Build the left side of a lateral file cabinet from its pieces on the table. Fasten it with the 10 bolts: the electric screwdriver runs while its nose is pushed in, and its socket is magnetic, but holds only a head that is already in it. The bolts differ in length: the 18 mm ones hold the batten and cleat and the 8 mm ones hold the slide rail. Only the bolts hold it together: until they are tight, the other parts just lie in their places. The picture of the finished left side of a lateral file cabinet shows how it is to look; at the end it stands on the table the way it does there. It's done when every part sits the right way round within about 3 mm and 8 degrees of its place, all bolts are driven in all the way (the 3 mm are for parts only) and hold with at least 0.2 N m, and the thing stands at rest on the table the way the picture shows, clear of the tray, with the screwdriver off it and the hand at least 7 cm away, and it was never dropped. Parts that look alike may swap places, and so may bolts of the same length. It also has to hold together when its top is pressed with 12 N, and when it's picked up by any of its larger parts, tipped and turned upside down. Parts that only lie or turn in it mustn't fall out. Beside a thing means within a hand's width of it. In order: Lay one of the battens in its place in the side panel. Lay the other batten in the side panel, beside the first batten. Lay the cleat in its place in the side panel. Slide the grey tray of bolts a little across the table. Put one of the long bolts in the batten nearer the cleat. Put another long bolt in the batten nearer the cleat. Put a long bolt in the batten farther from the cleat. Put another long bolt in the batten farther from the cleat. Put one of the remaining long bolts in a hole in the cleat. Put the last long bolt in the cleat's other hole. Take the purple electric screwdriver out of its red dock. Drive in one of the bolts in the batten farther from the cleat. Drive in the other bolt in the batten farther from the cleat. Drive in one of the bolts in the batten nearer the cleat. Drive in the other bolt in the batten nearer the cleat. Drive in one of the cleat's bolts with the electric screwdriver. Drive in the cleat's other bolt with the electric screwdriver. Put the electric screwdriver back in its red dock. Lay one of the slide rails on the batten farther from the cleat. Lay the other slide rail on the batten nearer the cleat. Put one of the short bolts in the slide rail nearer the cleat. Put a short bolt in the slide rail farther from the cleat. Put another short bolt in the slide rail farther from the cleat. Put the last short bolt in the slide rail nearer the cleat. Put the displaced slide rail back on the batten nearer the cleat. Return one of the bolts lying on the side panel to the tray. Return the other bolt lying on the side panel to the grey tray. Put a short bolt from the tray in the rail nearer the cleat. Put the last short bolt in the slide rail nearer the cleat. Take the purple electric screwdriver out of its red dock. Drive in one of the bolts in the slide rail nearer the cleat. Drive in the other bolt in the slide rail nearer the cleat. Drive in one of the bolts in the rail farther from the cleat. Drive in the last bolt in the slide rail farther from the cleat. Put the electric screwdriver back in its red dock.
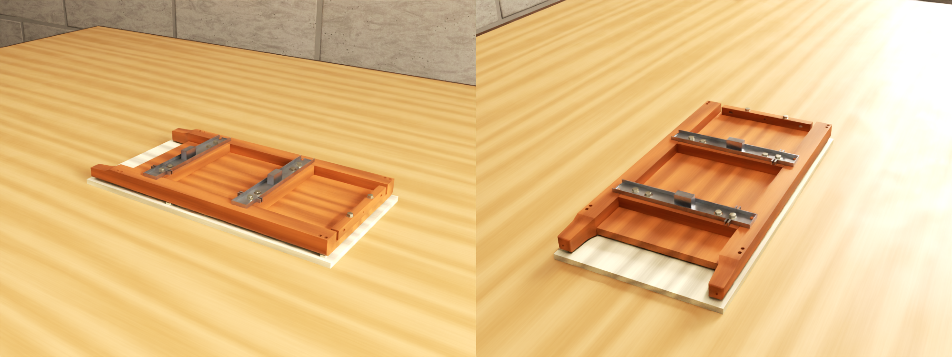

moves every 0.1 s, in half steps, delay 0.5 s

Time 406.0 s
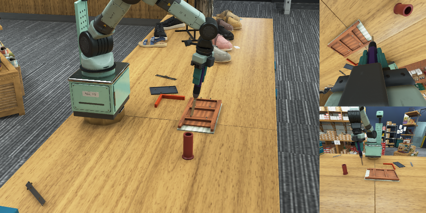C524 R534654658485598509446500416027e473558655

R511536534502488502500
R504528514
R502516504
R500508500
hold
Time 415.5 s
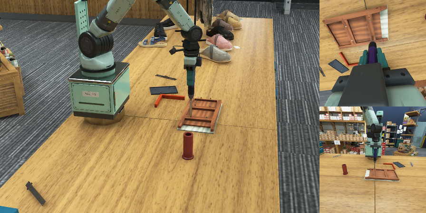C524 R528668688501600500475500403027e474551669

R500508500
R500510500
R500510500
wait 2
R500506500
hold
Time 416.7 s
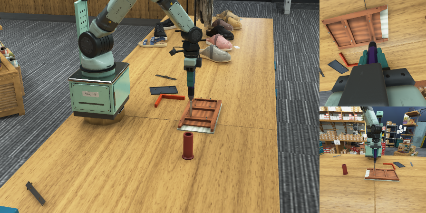C524 R528670688501600500475500403027e475552669

hold
R500506500
hold
hold
hold
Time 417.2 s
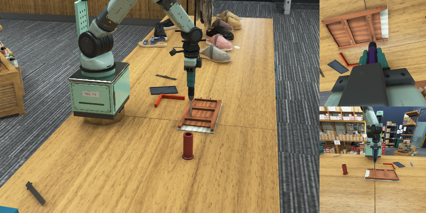C524 R528670688501600500475500403027e475552669

hold
hold
R500506500
hold
R500506500
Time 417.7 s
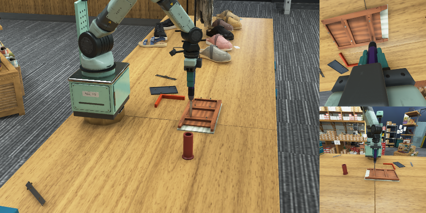C524 R528670688501600500475500403027e475552669

R500508500
hold
hold
hold
hold
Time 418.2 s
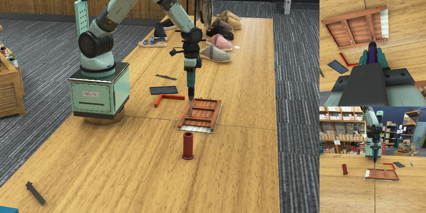C524 R528670688501600500475500403027e475552669

hold
R500506500
hold
R500508500
hold
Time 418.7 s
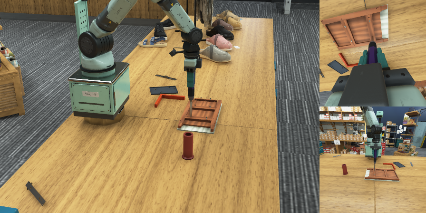C524 R528671688501600500475500403027e476552669

hold
hold
hold
hold
hold
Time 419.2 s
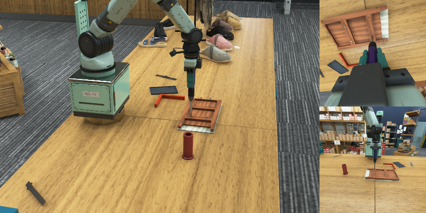C524 R528671688501600500475500403027e476552669

R500506500
hold
R500508500
hold
hold
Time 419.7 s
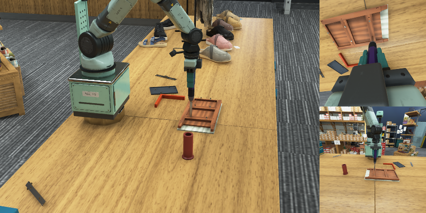C524 R528671688501600500475500403027e476552669

hold
hold
hold
hold
hold
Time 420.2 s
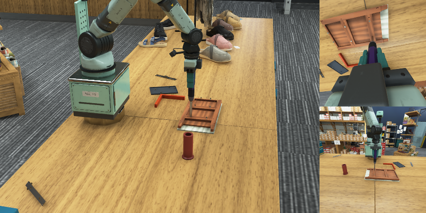C524 R528671688501600500475500403027e476553669

R500508500
hold
R500506500
hold
hold
